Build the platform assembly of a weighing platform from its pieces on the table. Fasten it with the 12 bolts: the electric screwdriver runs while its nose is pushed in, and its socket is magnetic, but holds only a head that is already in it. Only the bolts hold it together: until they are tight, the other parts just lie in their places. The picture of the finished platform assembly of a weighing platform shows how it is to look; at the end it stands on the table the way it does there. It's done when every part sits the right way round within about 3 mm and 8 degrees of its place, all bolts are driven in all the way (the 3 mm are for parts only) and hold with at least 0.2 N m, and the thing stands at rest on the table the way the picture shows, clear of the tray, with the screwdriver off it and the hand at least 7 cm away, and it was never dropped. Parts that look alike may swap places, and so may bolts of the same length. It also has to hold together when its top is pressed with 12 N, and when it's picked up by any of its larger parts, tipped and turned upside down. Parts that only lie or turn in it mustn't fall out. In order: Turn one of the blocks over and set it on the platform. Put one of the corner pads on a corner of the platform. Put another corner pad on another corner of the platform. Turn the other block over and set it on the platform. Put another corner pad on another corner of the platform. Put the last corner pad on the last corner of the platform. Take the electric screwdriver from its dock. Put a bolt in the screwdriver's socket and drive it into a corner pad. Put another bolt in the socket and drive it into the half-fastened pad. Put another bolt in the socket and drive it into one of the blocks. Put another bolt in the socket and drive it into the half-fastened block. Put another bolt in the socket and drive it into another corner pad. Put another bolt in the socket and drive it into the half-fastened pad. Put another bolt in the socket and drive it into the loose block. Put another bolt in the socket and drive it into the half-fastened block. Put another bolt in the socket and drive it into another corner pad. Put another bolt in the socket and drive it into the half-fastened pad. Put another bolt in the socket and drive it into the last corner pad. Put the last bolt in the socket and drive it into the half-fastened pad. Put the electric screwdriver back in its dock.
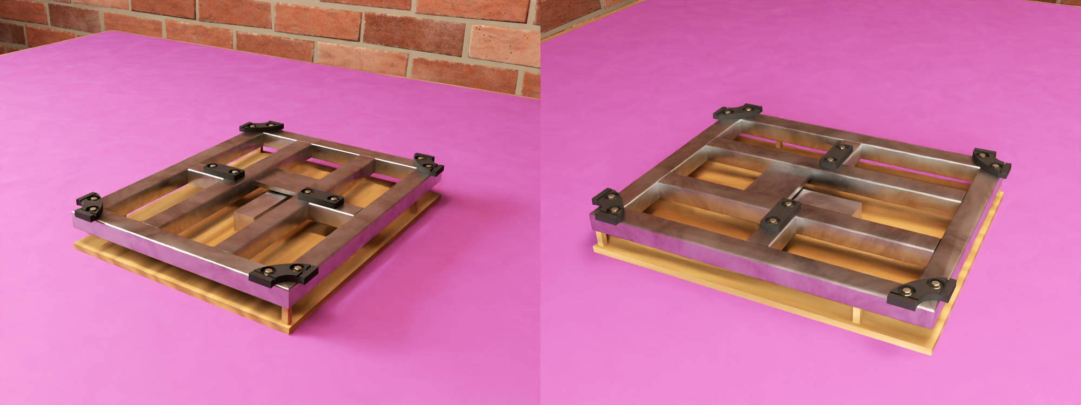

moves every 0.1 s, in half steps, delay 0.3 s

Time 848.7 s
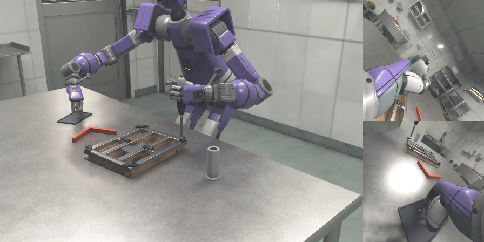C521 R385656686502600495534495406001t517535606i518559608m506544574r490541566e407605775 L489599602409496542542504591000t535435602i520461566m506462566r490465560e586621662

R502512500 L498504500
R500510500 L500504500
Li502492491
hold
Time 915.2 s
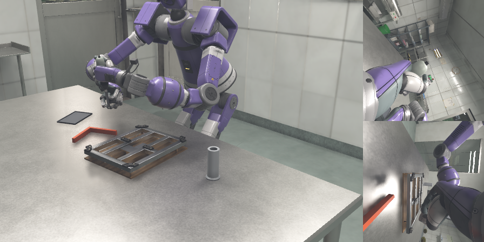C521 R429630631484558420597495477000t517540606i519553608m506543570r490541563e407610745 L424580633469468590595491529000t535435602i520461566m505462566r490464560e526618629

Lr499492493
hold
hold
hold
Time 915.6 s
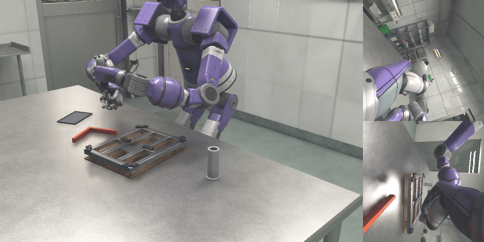C521 R429631631484558420597495477000t517540606i519553608m506543570r490541563e407611745 L424580633469468590595491529000t535435602i520461566m506462566r490464560e526618629

R500500500500502500500
hold
hold
hold
Lm499491492
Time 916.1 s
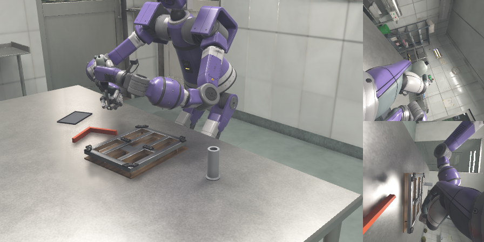C521 R429631631483558420597495476000t517540606i519553608m506543570r490541563e407611745 L424580633469468590595491529000t535435602i520461566m506462566r490464560e526618629

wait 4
Li501492492m500491493
Lr500491494
hold
hold
Lm501491492
hold
hold
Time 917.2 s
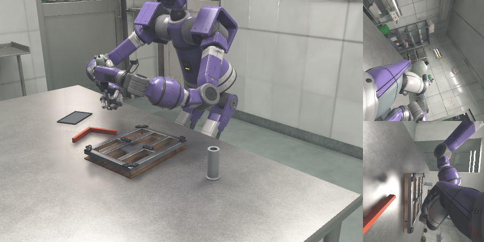C521 R429631631483558420597495476000t517540606i519553608m506543570r490541563e407611746 L424580633469468590595491529000t535435602i520461567m505462566r491464560e526618629

Rt500501500i500499500
Rt500499500i500501500 Li501492491
Rt500498500i500502500
Rt500497500i500503500 Lr499492493
Rt500496500i499505500m500500501r500500501 Lm499491492
Rm500500502r500500502
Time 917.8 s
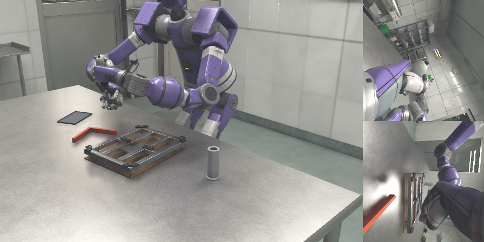C521 R429631631483558420597495476000t517540606i519553608m506543570r490541563e407611746 L424580633469468590595491529000t535435602i520461567m506462566r491464560e526618629

hold
Rm500500502r500500502
Ri500501500m500500502
R502496506m500500502 L500498494
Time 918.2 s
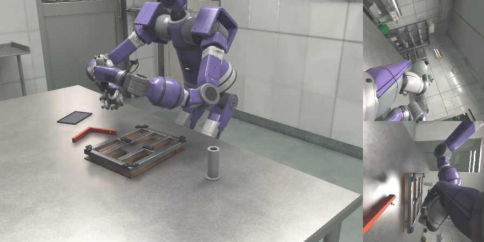C521 R429631631483558420597495476000t517536606i519557608m506543571r490541563e407611746 L424580633469468590595491529000t535435602i520461566m505462566r491464560e526618629

R502488520 L502496476
R498480532502502500500 L505496454498496498500
R491478540504508500500 L511498430496492498500
R483478544508518498500 L517504414494486500500r499491493
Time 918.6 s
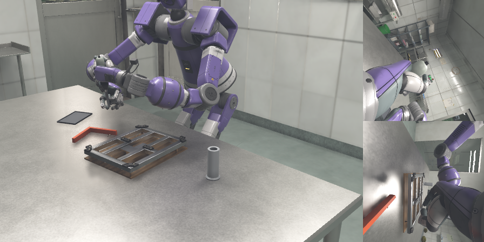C521 R430631631483558420597495476001t517535606i518559608m506543573r490541566e407611746 L424580632469468590595491529000t535435602i520461566m505462566r491464560e526618629

R475478548514530496500 L523506404492478500500m501491493
R469482548518540494500 L527510402490470500500e526484484
R463484547520548490500 L531510402488462500500
R459484545520552488500 L531510400486456498500
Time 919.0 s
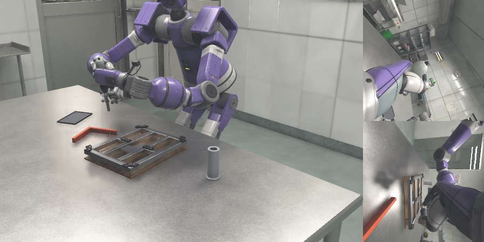C521 R427626640478560423595495469001t517535606i518560608m506543574r490541566e405608754 L426580618464470588593491535000t535435602i520461566m505462566r490464560e525614626

R457486543520554486500 L531510404484450496500
R453486543520558482500 L531510402484444494500
R453488541518556480500 L529510406484442492500e550496495
R453490541516556480500 L529510404486444490500m499491492
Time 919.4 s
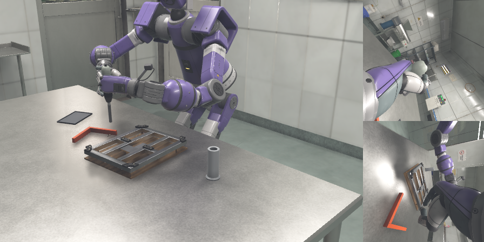C521 R419623651460572443579496439001t517535606i518560608m506543574r490541566e404605761 L432582595441477577580495559000t535435602i520461566m506462566r490464560e532612623

R453490541514556478500 L527514406488450490500
R451490541510554476500 L525518410490458492500
R447490543508556476500 L523524414492466494500
R449492543506556476500 L517530428494474494500r499492494
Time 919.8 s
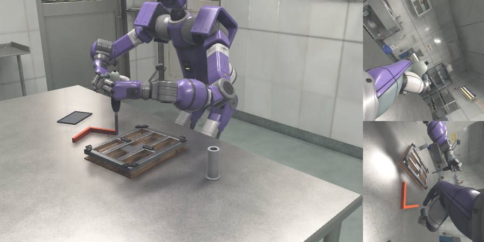C521 R409621660454583469551497414001t517535606i518560608m506543574r490541566e404604763 L436585576416487553553500585000t535435602i520461566m506462566r490464560e541611622

R449492543504556476500 L511538448498482494500
R451492541502554476500 L506540468498490496500
R455492539498554474500 L504536484i501492490
R460492535494554476500 L500526496
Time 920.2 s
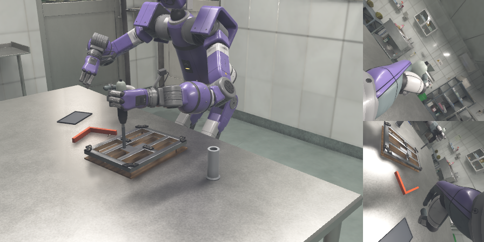C521 R397619671464593496505497400001t517535606i518560608m506543574r490541566e403602765 L442591553404495526526504597000t535435602i520461566m505462566r490464560e540610621

R464494530492554478500 L500514502
R466494528492552478500 L500504502502498498500i501492491
R472494524492544482500 L500498500m501491493
R478494520492536486500
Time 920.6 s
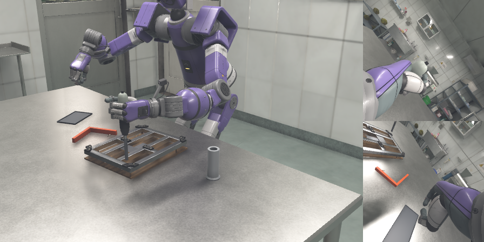C521 R388618680483598505464498407001t517535606i518560608m506543574r490541566e403601769 L443599549403496522522504597000t535435602i520461566m505462566r490464560e536612623

R482496516494524492500
R488498512496512496500
R494500506
hold
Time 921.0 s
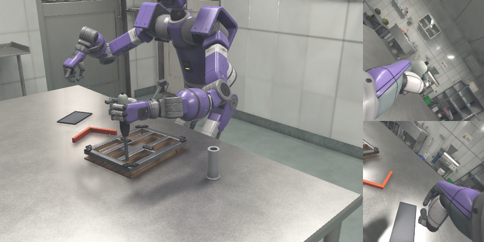C521 R383617685497600502437500422001t517535606i518560608m506543574r490541566e404601771 L443599549402496521521503598000t535435602i520461566m506462566r490464560e537612623

hold
Lm499491493
hold
hold
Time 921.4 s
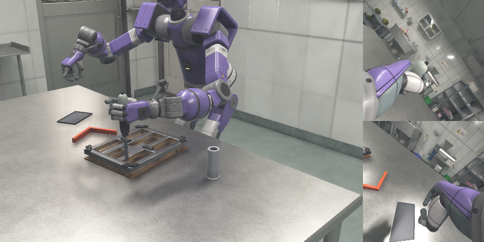C521 R381616687500600500431500427001t517535606i518560608m506543574r490541566e404601772 L442599549402496521521503598000t535435602i520461566m506462566r490464560e537612623

hold
hold
R500500500500502500500
hold
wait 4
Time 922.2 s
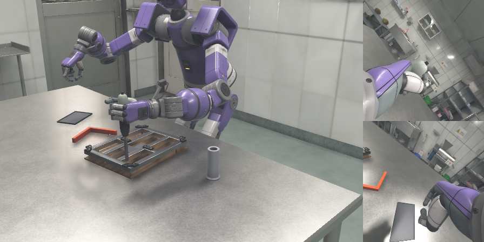C521 R381616687500600500431500428001t517535606i518560608m506543574r490541566e404601772 L442599549402496521521503598000t535435602i520461566m506462566r490464560e537612623

hold
Lm501491492
hold
hold
hold
hold
hold
hold
Lm499491493
hold
hold
hold
Li501492492r500492494
hold
hold
hold
hold
hold
hold
Lm500491492
hold
Li500492491
Lr499492494
hold
hold
hold
Li501492491
hold
Lm501491493
hold
hold
hold
Li501492491
hold
Lm499491492
hold
hold
hold
hold
hold
Lm500491493
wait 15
Li502492491
hold
hold
Li501492491
hold
hold
hold
hold
hold
Li500492491
hold
hold
hold
Lm501492492
hold
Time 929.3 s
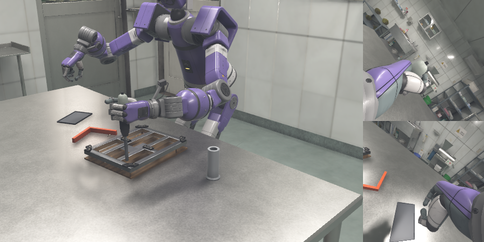C521 R381616687500600500431500428001t517535606i518560608m506543574r490541566e404601772 L442599549402496521521503598000t535435602i520461566m506462566r490464560e537612623

hold
Li501492491
hold
hold
Lm500491493
hold
Lm499491493
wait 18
Lm501491492
hold
hold
hold
hold
Lm500491492
hold
Lm499491492
hold
hold
hold
hold
Li502492491
Lm500491493
hold
Li501492491
hold
hold
hold
hold
hold
Li500492491
hold
hold
hold
hold
hold
hold
hold
hold
Lr499493493
Li501492491
hold
hold
hold
hold
Lr499492494
hold
hold
hold
Lm501491492
Lr500492494
hold
hold
hold
Lm500491493
hold
Lm499491493
hold
hold
hold
hold
hold
hold
Li502492491
hold
hold
Lr499492494
Li501492491
hold
hold
Li500492491
hold
hold
hold
hold
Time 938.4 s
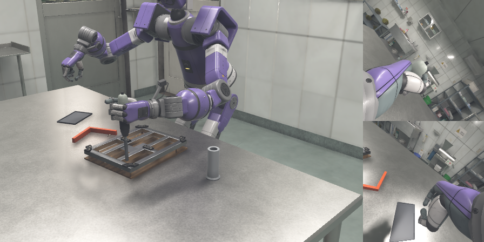C521 R381616687500600500431500428001t517535606i518560608m506543574r490541566e404601772 L442599549402496521521503598000t535435602i520461566m505462566r490464560e537612623

hold
hold
Lm501491492
hold
hold
hold
Li501492491
Lm500491492
hold
hold
Lm499491493
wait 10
Lm500491492
hold
hold
hold
hold
hold
hold
Lm501491493
hold
hold
hold
hold
R494508500 L500486500
R484522496 L500468502m499491493
R480528492 L500450518498504498500
R484526494 L499444540498510498500e542478485
R488520496 L499450562500516500500
R488516496 L499462580500524500500
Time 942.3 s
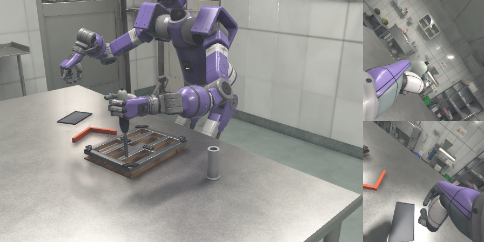C521 R379619686500600500431500428001t517535606i518560608m506543574r490541566e405602772 L442596549402496521521503598000t535435602i520461566m506462566r490464560e538611622

R492510498 L499474590500530500500e534500504
L497482592500536500500
R500500500 L495486592500540498500
L495486590498542500500
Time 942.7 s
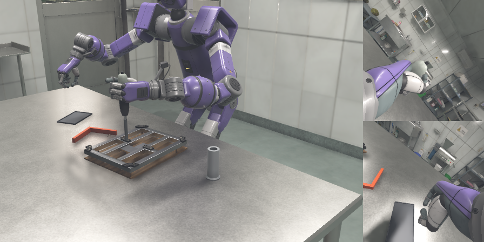C521 R376624685501600500431500428001t517535606i518560608m506543574r490541566e405603771 L442585565406496535535504594000t535435602i520461566m505462566r490464560e547608621

L495488590498538500500i502492491
L493490594500534500500
L495488594500530500500e506504504
L495490594498526500500
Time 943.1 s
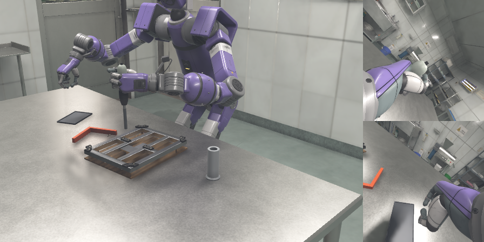C521 R376624685500600500431500428001t517535606i518560608m506543574r490541566e406604771 L442583583418496556556503583000t535435602i520461566m505462566r490464560e549610622

L497490588498520500500i501492491m500492492
L497490578500514500500
L499492566500508500500
L499494556i500492491
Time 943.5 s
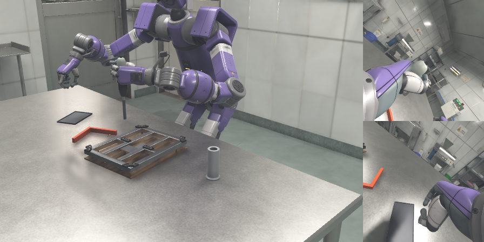C521 R376624685500600500431500428001t517535606i518560608m506543574r490541566e406604771 L441580607433496574574503567000t535435602i521461566m505462566r490464560e551611623

L501494540498502500500e514494500
L500496532
L500496518m501491493
hold
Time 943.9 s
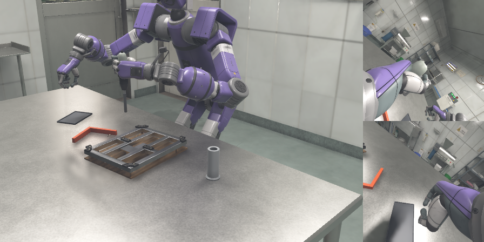C521 R376624685500600500431500428001t517535606i518560608m506543574r490541566e406604771 L441579620437495577577503563000t535435602i520461566m505462566r490464560e554612625

L500498500498502500500
hold
Lm500491493
hold
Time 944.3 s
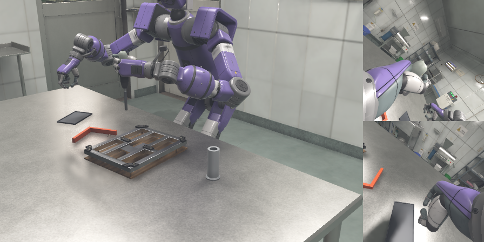C521 R376624685500600500431500428001t517535606i518560608m506543574r490541566e406604771 L441578623437495578578504563000t535435602i520461566m506462566r490464560e555611625

B500501500
B503505500
Li501492491 B508513500
Lm499491493r500492495 B514521500
B517527500
